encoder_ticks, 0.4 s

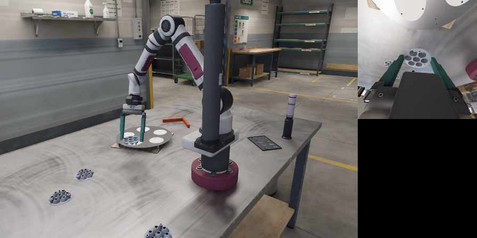R joints -3 32 110 9 57 30, 342 96 95, -16 30 -94, -86 -51 -2, 74. Camera -425 704 510, 61 -72 -33, -77 -64 -1
2008,2416,3299,2154,2693,2388,74

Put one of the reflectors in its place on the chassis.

2178,2419,3307,2161,2673,2395,69
